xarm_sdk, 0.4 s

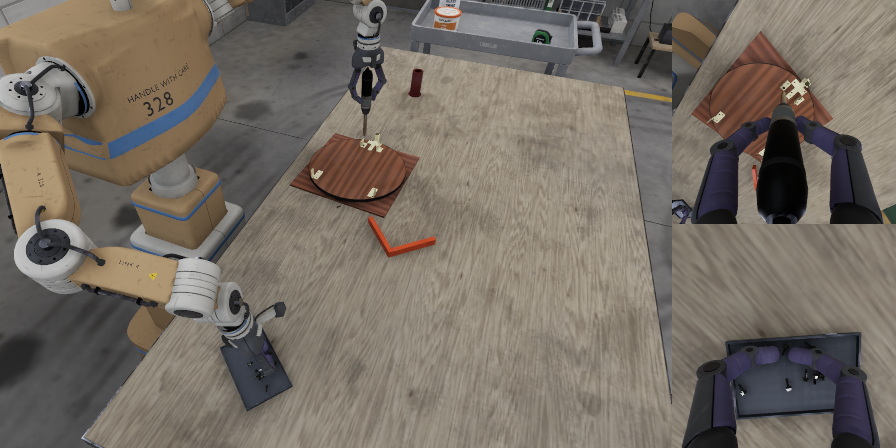R 479 -349 2, 19 19 -96, 72 -70 0, 9, tips 0 -13 130, 0 12 131. L 430 390 195, 3 -1 -100, 71 71 1, 23, tips 0 19 145, 0 -21 146. Base. Camera 761 -697 824, -25 65 -71, 93 37 1
right.set_servo_cartesian([479.3, -349.2, 2.5, 180.0, -15.4, 45.9])
right.set_gripper_position(60)
right.move_thumb(0.0, -13.1, 129.8)
right.move_index(0.0, 12.4, 130.6)
left.set_servo_cartesian([430.1, 389.5, 195.2, 179.2, 1.5, 135.1])
left.set_gripper_position(158)
left.move_thumb(0.0, 19.4, 145.5)
left.move_index(0.0, -20.6, 146.2)
base.move(0.0, 0.0, 0.0)

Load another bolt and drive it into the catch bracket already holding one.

right.set_servo_cartesian([478.8, -349.6, 1.7, 180.0, -15.4, 45.9])
right.set_gripper_position(0)
right.move_thumb(0.0, -8.1, 129.8)
right.move_index(0.0, 7.4, 130.6)
left.set_servo_cartesian([430.5, 389.6, 195.3, 179.3, 1.5, 135.1])
left.set_gripper_position(59)
left.move_thumb(0.0, -4.3, 134.6)
left.move_index(0.0, 14.8, 128.3)
